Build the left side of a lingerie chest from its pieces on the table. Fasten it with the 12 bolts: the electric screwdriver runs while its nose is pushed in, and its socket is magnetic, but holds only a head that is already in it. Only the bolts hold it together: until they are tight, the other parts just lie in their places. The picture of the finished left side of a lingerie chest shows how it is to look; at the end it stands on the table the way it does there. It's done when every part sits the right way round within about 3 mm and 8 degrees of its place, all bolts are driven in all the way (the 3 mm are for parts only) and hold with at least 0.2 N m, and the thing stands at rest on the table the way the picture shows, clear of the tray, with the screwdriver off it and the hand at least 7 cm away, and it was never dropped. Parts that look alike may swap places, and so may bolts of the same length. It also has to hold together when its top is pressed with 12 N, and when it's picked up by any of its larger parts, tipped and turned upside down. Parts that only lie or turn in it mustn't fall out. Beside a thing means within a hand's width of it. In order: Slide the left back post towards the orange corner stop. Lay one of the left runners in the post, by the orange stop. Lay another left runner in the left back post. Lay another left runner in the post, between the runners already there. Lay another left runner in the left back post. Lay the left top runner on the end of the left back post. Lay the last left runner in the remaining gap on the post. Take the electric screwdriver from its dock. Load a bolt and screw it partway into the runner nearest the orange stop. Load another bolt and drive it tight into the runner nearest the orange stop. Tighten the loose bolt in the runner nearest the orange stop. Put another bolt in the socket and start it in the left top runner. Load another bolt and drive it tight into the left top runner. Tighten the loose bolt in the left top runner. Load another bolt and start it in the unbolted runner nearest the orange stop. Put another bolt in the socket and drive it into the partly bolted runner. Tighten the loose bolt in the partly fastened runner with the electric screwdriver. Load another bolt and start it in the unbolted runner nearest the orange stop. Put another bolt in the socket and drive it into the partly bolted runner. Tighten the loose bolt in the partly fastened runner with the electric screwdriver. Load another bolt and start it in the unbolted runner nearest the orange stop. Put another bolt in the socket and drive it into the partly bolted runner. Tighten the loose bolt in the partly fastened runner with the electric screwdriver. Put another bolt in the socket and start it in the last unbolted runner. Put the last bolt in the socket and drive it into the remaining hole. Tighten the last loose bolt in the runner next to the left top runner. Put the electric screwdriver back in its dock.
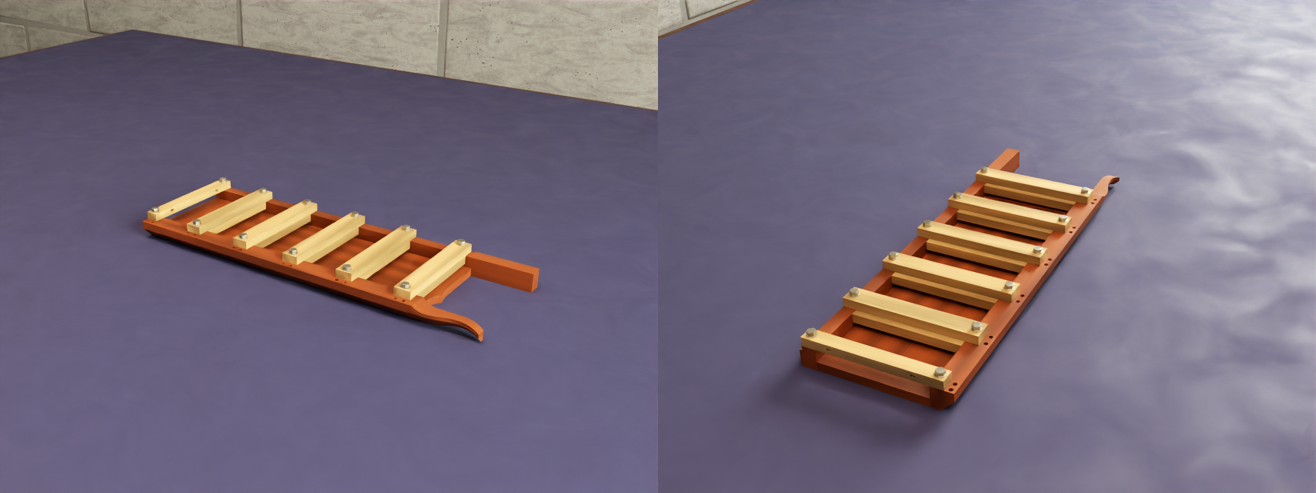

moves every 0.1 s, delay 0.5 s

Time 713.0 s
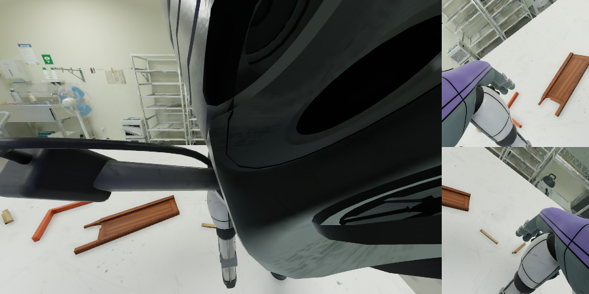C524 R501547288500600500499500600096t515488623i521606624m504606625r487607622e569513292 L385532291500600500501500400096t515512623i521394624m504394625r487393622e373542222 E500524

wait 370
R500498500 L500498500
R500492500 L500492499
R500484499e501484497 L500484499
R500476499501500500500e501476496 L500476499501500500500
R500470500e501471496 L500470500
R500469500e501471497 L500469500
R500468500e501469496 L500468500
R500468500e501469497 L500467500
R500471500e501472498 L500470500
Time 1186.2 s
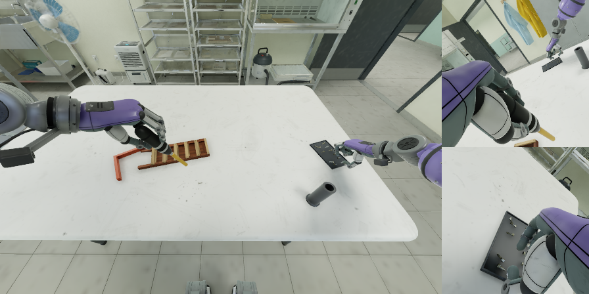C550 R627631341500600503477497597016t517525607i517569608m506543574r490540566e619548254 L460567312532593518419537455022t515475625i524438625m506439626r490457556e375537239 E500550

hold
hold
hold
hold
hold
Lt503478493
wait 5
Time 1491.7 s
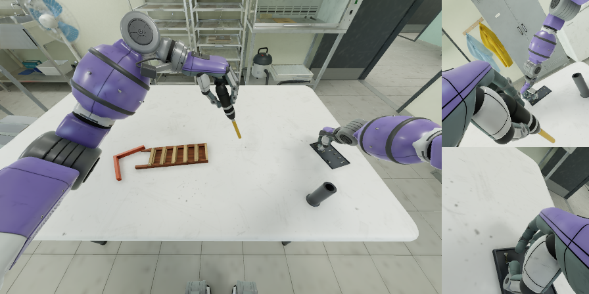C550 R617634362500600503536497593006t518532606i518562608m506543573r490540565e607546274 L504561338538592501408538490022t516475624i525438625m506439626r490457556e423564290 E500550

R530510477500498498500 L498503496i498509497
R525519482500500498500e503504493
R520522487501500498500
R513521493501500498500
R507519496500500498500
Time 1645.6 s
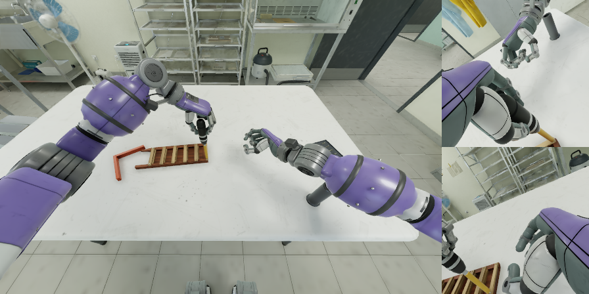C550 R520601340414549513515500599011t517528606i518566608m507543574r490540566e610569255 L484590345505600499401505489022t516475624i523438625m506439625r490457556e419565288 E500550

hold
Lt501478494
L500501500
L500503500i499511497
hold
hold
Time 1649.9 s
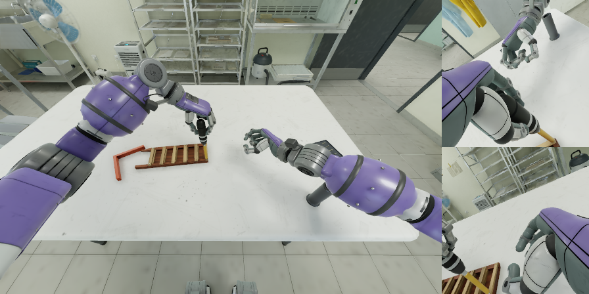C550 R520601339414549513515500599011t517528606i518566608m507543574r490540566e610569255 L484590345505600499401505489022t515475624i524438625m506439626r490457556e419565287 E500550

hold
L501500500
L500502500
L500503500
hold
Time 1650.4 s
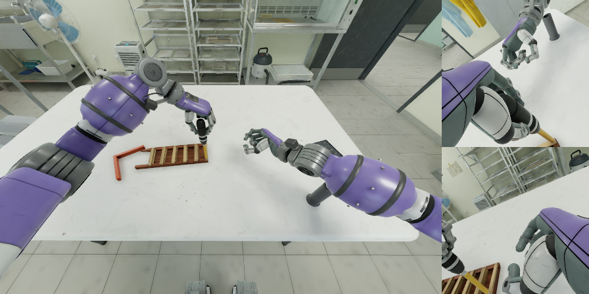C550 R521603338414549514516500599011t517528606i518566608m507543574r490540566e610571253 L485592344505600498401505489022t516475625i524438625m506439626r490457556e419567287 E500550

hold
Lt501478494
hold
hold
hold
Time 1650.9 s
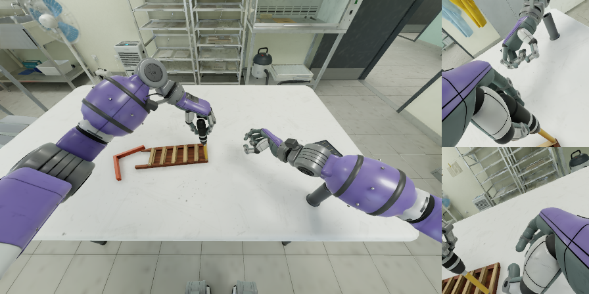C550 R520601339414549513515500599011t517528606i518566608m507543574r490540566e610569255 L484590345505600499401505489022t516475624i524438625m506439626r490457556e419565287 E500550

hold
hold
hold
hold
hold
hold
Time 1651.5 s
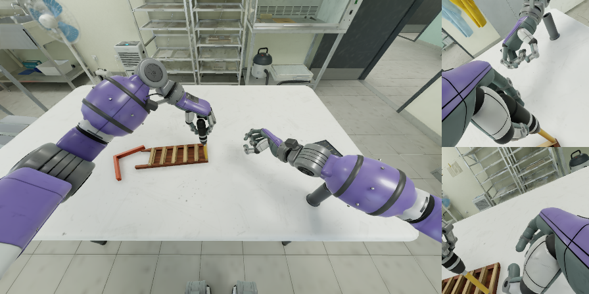C550 R520601340414549513515500599011t517528606i518566608m507543574r490540566e610569255 L484590345505600499401505489022t515475624i524438625m506439626r490457556e419565288 E500550

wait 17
Lt503477494
hold
L500499500
L499497500
L500497500
L501497501t502477493
hold
hold
L500500500
L500502500
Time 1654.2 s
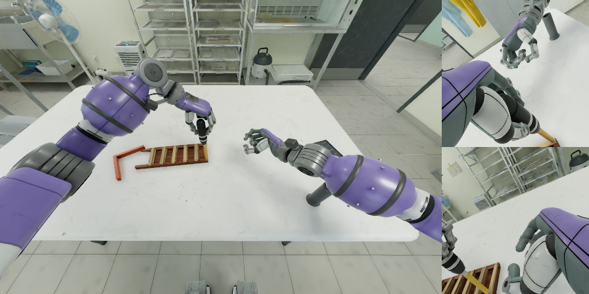C550 R520601340414549513515500599011t517528606i518566608m507543574r490540566e610569255 L484590345505600498401505489022t516475625i524438625m506439626r490457556e419564288 E500550

L500503500t501478493
hold
hold
hold
hold
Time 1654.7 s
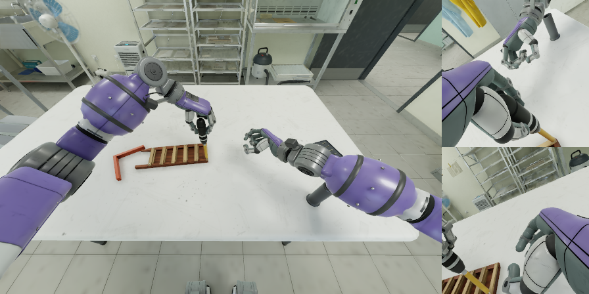C550 R521603338414549514516500599011t517528606i518566608m507543574r490540566e610571253 L485592344505600499401505489022t516475625i524438625m506439626r490457556e419567287 E500550

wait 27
L500499500
L500498500
L500497501
hold
L500497501
hold
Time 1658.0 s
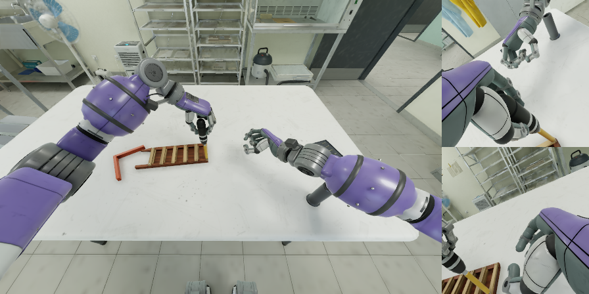C550 R520601340414549513515500599011t517528606i518566608m507543574r490540566e610569255 L484590345505600499401505489022t515475624i524438625m506439626r490457556e419565288 E500550

L500500500
L500503500
L500503500e498498499
hold
hold
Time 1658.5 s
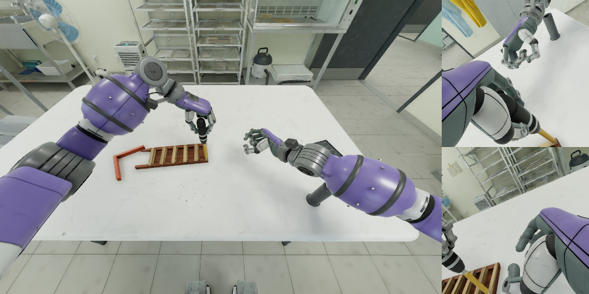C550 R520601339414549513515500599011t517528606i518566608m507543574r490540566e610569255 L484590345505600498401505489022t515475624i524438625m506439626r490457556e419564288 E500550

hold
hold
hold
hold
hold
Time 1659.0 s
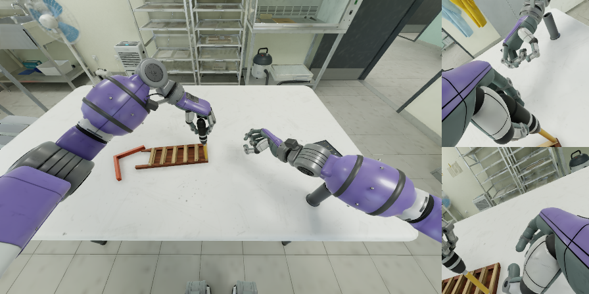C550 R520601340414549513515500599011t517528606i518566608m507543574r490540566e609569255 L484591346505600499401505489022t515475624i524438625m506439626r490457556e419564288 E500550

hold
hold
hold
hold
Lm500511495
hold
hold
Lt502478494
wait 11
Lt503477494
hold
Li498510497
Lt502477493
L500499500
L500497500
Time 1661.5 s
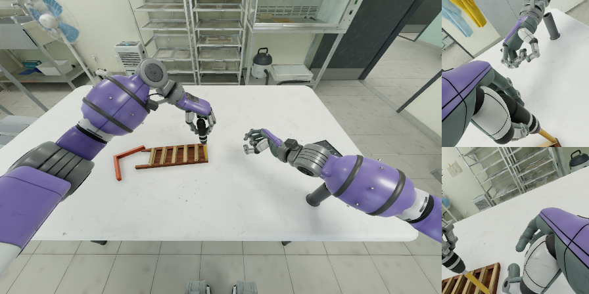C550 R520601340414549513515500599011t517528606i518566608m507543574r490540566e609569255 L484591346505600499401505489022t515475624i524438625m507439626r490457556e419564288 E500550

L501497500
L501497500i498511496
L501498500
hold
L500500500
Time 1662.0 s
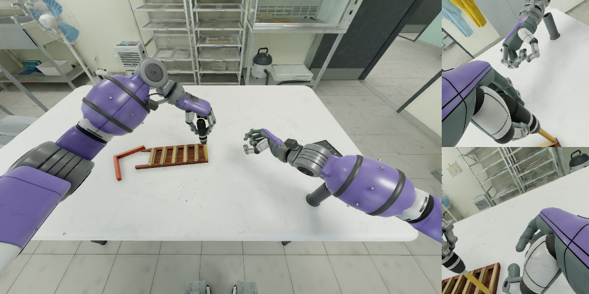C550 R520601340414549513515500599011t517528606i518566608m507543574r490540566e609569255 L484590345505600498401505489022t516475625i524437625m507439626r490457556e419564288 E500550

L500503500
L500503501
Lt501478493
L500500500
hold
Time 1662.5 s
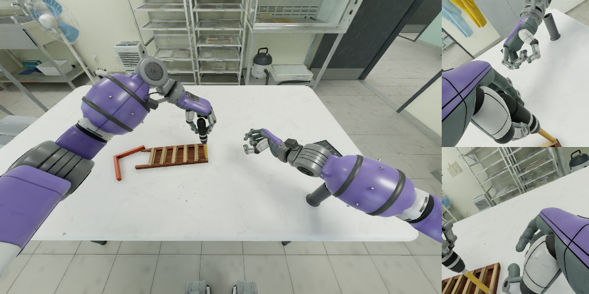C550 R520601340414549513515500599011t517528606i518566608m507543574r490540566e609569255 L484590346505600499401505489022t516475625i524438625m507439626r490457556e419564288 E500550

hold
hold
hold
hold
hold
hold
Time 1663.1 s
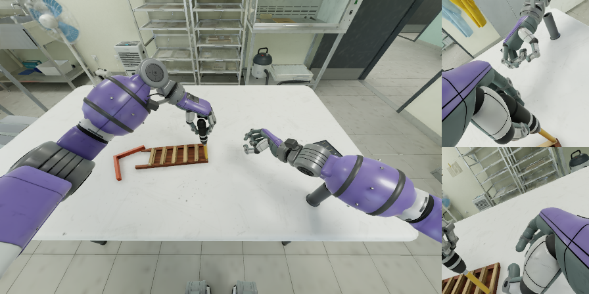C550 R520601340414549513515500599011t517528606i518566608m507543574r490540566e609569255 L484591346505600499401505489022t516475624i524438625m507439626r490457556e419564288 E500550

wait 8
Lt501478494i498510497
hold
hold
hold
hold
hold
hold
hold
Lt500478494
hold
hold
hold
hold
Lt502477494
hold
hold
Lt502477493
L500501500
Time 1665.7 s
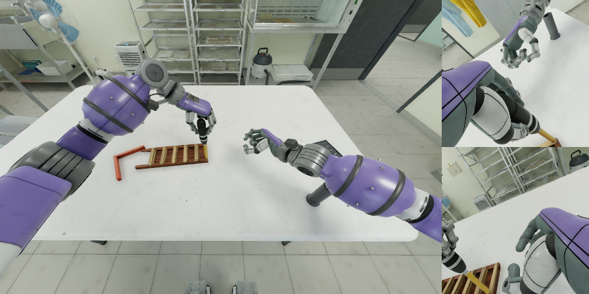C550 R520601340414549513515500599011t517528606i518566608m507543574r490540566e609569255 L484591346505600499401505489022t515475625i524438625m507439626r490457556e419564288 E500550

L500502500
L500504500
L500505500
L500506500
Lt503478494
L500505500
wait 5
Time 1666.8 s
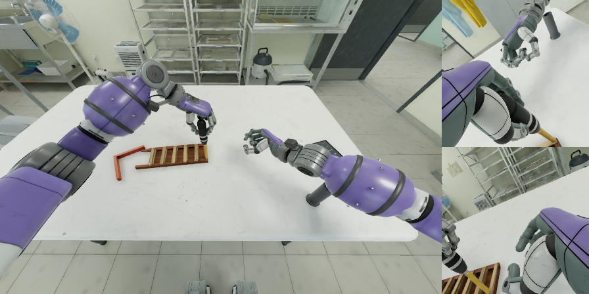C550 R520601340414549513515500599011t517528606i518566608m507543574r490540566e609569255 L484592346505600499401505489022t515475624i524438625m507439626r490457556e419565288 E500550

hold
hold
hold
Lt501478494
hold
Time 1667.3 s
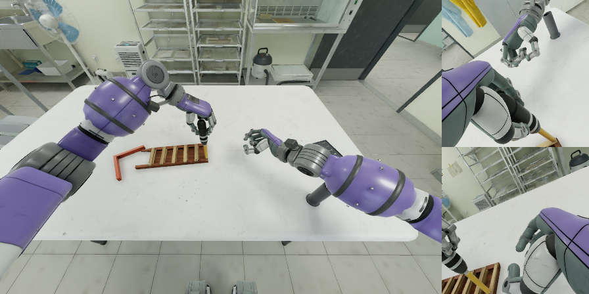C550 R520601340414549513515500599011t517528606i518566608m507543574r490540566e609569255 L484592346505600499401505489022t516475625i524438625m507439625r490457556e419565288 E500550

hold
hold
hold
hold
Lt500478494
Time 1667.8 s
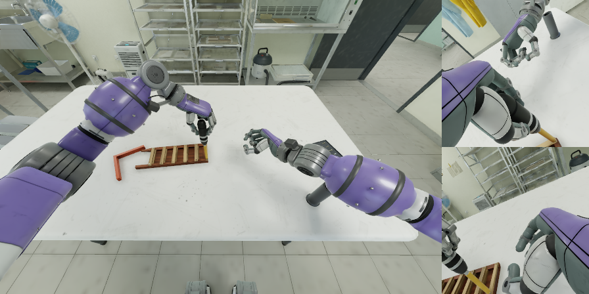C550 R520601340414549513515500599011t517528606i518566608m507543574r490540566e609569255 L484592346505600499401505489022t516475625i524438625m507439625r490457556e419565288 E500550

L500502500
L500500499
L500498499
hold
hold
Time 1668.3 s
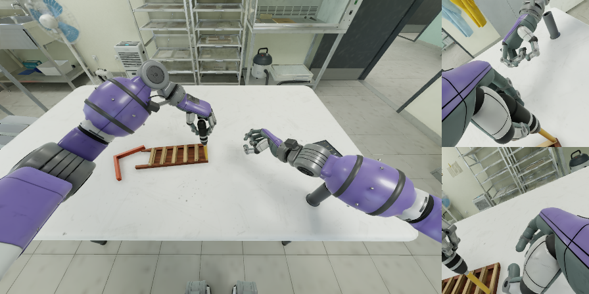C550 R520601340414549513515500599011t517528606i518566608m507543574r490540566e609569255 L484592346505600499401505489022t516475625i524438625m507439625r490457556e419565288 E500550

hold
hold
hold
hold
hold
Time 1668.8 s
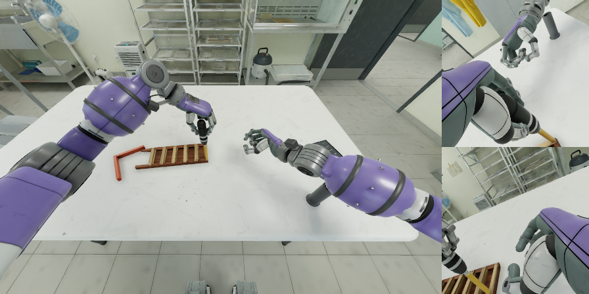C550 R520601340414549513515500599011t517528606i518566608m507543574r490540566e609569255 L484591345505600499401505489022t515475625i524438625m507439626r490457556e419564288 E500550

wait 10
Lt502477494
hold
hold
Lt502477493
hold
hold
hold
hold
Lt502478493
hold
hold
hold
hold
hold
hold
hold
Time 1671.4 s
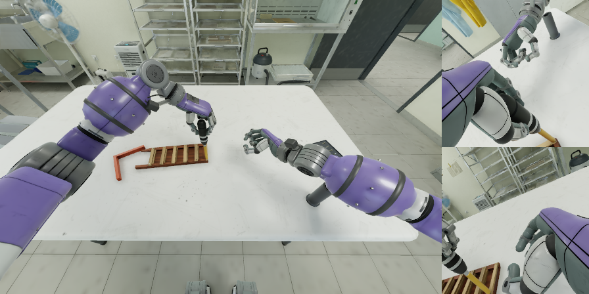C550 R520601340414549513515500599011t517528606i518566608m507543574r490540566e609569255 L484591345505600499401505489022t515475624i524438625m507439626r490457556e419564288 E500550

hold
hold
hold
hold
hold
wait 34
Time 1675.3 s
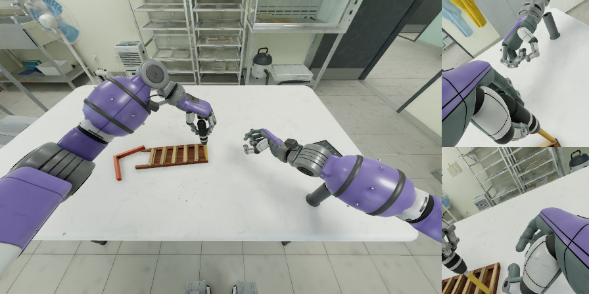C550 R520601340414549513515500599011t517528606i518566608m507543574r490540566e609569255 L484591345505600499401505489022t515475624i524438625m507439626r490457556e419564288 E500550

hold
hold
hold
hold
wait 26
R502500500t500503500i500497500 L498500499500500499500
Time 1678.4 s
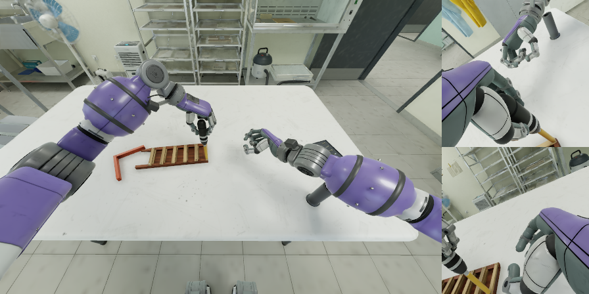C550 R520601340414549513515500599011t517528606i518566608m507543574r490540566e609569255 L484591345505600499401505489022t515475624i524438625m507439626r490457556e419564288 E500550

R512502502500501497500t500501500i500498499m500500499 L487501498501500492500
R524505503499502495500t500501500m500500498r500501498 L476503496502500485500
R534507504499502492500t500501500i500499500e515477497 L470505495502499481500t502478494i499510497
R540508504499503491500i500499500m500500498r500501498 L470507495503499481500
R547507507498504489500r500500498 L469509496503500481500
R548507507498503488500t500501500i500499500 L473509496502500483500i498509497
R551506508498503487500i500500501m499500503r500499503 L483505498501500489500
R550507506498504488500 L494500499
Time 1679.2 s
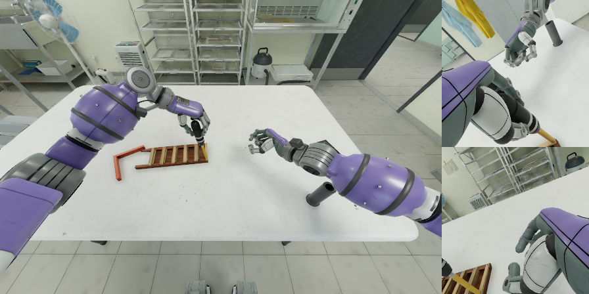C550 R528603341417554514517500599009t517530606i518564607m507544572r490541564e613564254 L477592344522597501403522489022t516475624i524438625m507439626r490457556e412569281 E500550

R549507506497504488500 L500494500
R549507505497504487500t500499500e506481497 L501492500500500500500
R549505506497504487500 L500490500
R548505506497504487500 L500489500
R549506508496504487500i500500499 L500488500
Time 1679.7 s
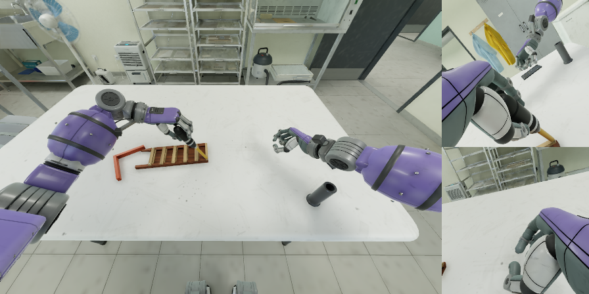C550 R554607344431570518523498597007t517531606i518563608m506543573r490540565e620551251 L468594343545589504411545490022t516475625i524438625m507439625r490457556e407575272 E500550

R549507508496504487500 L501491500
R549507507497503487500 L500499500
R551508506497503487500 L500504500
R550508506496504487500 L500505500m499511496
R547509507496504487500
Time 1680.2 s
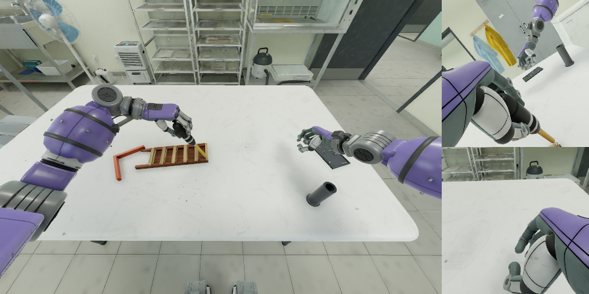C550 R581611347450585517530498595008t517531606i518563608m506543574r490540566e622544250 L468589343545589504411545490022t516475625i524438625m507439625r490457556e407573272 E500550

R548511508496503486500 L500500500
R548513508495503486500e494503515
R546516508495503486500
R540518507496503487500
R531522504496502488500
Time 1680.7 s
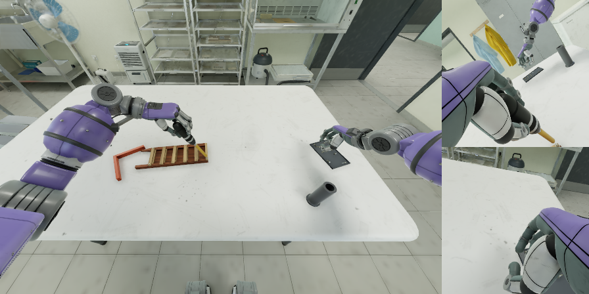C550 R607616351471595514535497594008t517531606i518563608m506543574r490540566e621544252 L468590343545589504411545489022t516475625i524438625m506439626r490457556e407573272 E500550

R523523502496502490500
R512522502497501493500
R505519501498501495500
R501512500
hold
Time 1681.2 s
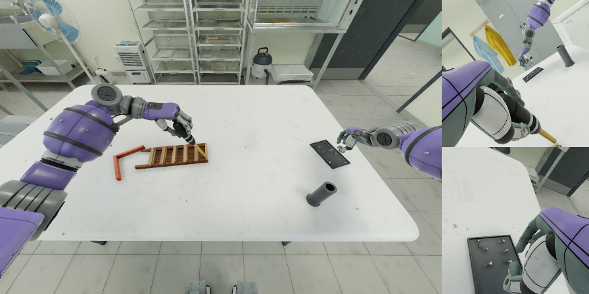C550 R630627352494600506539496592008t517531606i518563608m506543574r490540566e617549258 L469592342545589504411545490022t516475625i524438625m506439626r490457556e407576272 E500550

Lm499511495
R500500500
hold
hold
hold
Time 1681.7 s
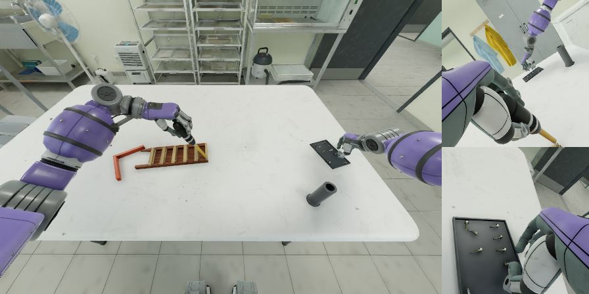C550 R634634352502600503540497592008t517531606i518563608m506543574r490540566e614553262 L469592342545589504411545490022t516475625i524438625m506439626r490457556e407576272 E500550

hold
hold
hold
Lt501478494
hold
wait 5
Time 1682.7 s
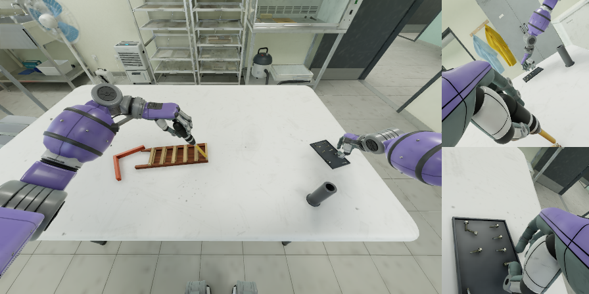C550 R634635352502600503540496592008t517531606i518563608m506543574r490540566e614553262 L469592342545589504411545490022t516475625i524438625m505439626r490457556e407576272 E500550

Li498510497
Lt501478494
hold
hold
hold
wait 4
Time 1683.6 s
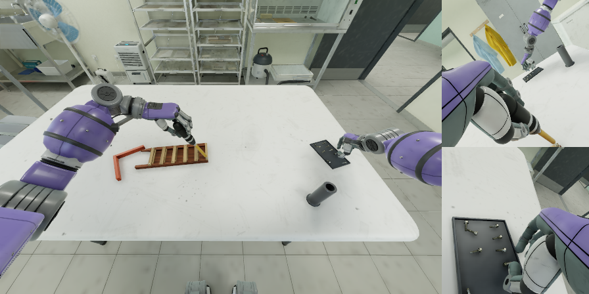C550 R634635352502600503540496592008t517531606i518563608m506543574r490540566e614553262 L469592342545589504411545490022t515475625i524438625m505439626r490457556e407576272 E500550

hold
hold
Lt500478493
hold
hold
Lt502478494
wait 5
